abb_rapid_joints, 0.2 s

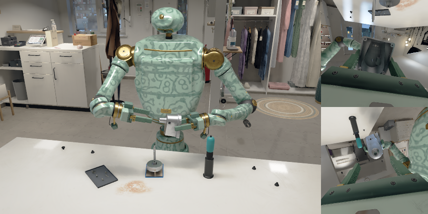R joints 44 20 -29 87 142 -107 -34, 449 -30 268, -33 91 -26, -94 -35 0, 86. L joints 6 41 -23 120 113 -41 117, 403 88 211, 36 -92 -12, 93 35 14, 74. Torso joints 341. Base. Camera 1554 244 735, -92 -18 -35, -19 98 0
T_ROB_R: MoveAbsJ [44.5,19.8,-29.2,86.7,142.2,-107.2,-33.6], vmax, fine, tool0;
T_ROB_R: g_MoveTo 86.4;
T_ROB_L: MoveAbsJ [5.6,40.6,-23.0,120.2,113.2,-41.2,117.3], vmax, fine, tool0;
T_ROB_L: g_MoveTo 74.4;
Set_torso [341.5];
Set_base [0.0,0.0,0.0];

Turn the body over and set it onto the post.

T_ROB_R: MoveAbsJ [45.0,20.8,-28.9,85.9,143.8,-108.3,-33.8], vmax, fine, tool0;
T_ROB_L: MoveAbsJ [11.0,42.9,-28.1,124.3,93.5,-40.1,128.0], vmax, fine, tool0;
T_ROB_L: g_MoveTo 64.2;
Set_base [0.0,-0.2,0.0];
